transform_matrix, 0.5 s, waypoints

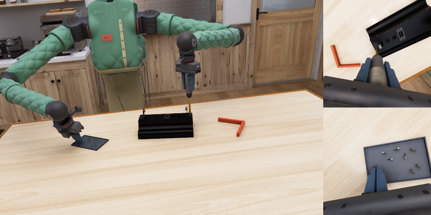R 752 -192 18, -36 19 -91, 47 88 0, 2. L 733 345 213, 1 0 -100, -77 -64 -1, 31. Base. Camera 1909 113 635, -92 8 -39, 12 99 -8
right matrix: -0.807 0.469 -0.359 0.752 0.428 0.883 0.192 -0.192 0.407 0.001 -0.913 0.018; gripper: 0.002
left matrix: 0.640 -0.768 0.006 0.733 -0.768 -0.640 0.004 0.345 0.000 -0.007 -1.000 0.213; gripper: 0.031
base: 0.000 0.000 0.000

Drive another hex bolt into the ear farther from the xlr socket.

right matrix: -0.807 0.467 -0.361 0.753 0.426 0.884 0.192 -0.191 0.409 0.001 -0.912 0.030; gripper: 0.000
left matrix: 0.640 -0.768 0.004 0.733 -0.768 -0.640 -0.002 0.345 0.004 -0.002 -1.000 0.221; gripper: 0.021
